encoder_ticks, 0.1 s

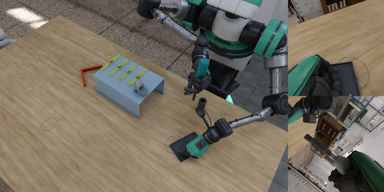R joints 129 27 -101 113 28 -55 0, 605 55 335, 98 -18 -11, 17 98 -14, 0, tips 15 52 120, 23 44 123, 5 36 118, -10 39 72, -22 37 69. L joints 55 33 -39 86 54 -59 28, 646 115 3, -6 -40 -91, -99 14 0, 0, tips 18 -39 107, 19 -52 108, 7 -44 67, -10 -41 60, -21 -41 54. Torso joints 159. Base. Camera 1146 260 1013, -50 -38 -78, -60 80 -1
3521,2357,896,3332,2368,1423,2046,0,15,52,120,23,44,123,5,36,118,-10,39,72,-22,37,69,2669,2422,1604,3022,2661,1380,2372,0,18,-39,107,19,-52,108,7,-44,67,-10,-41,60,-21,-41,54,159,0,0,2048

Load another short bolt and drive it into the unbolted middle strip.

3522,2357,897,3332,2375,1424,2044,0,29,75,104,14,21,109,4,32,114,-10,40,66,-21,39,60,2668,2422,1604,3023,2661,1380,2372,0,19,-41,105,20,-49,106,7,-44,67,-10,-41,60,-21,-41,54,159,0,0,2048
